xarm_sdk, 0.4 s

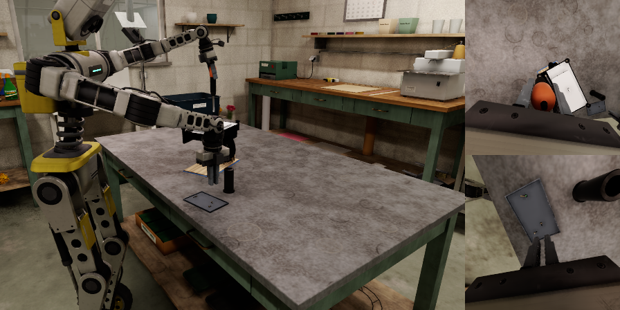R 508 -68 855, 0 0 -100, 81 59 0, 10. L 491 486 1169, 24 9 -97, 33 -94 0, 34. Base. Camera 567 -1196 1336, 1 95 -32, 100 -1 0
right.set_servo_cartesian([508.2, -68.5, 855.0, -179.9, -0.3, 126.0])
right.set_gripper_position(77)
left.set_servo_cartesian([491.0, 486.3, 1168.7, -179.8, -15.0, 19.1])
left.set_gripper_position(263)
base.move(0.0, 0.0, 0.0)

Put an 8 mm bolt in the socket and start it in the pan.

right.set_servo_cartesian([507.7, -69.5, 844.5, -180.0, -0.3, 126.0])
left.set_servo_cartesian([490.0, 486.4, 1164.7, -179.8, -15.1, 19.1])
left.set_gripper_position(186)
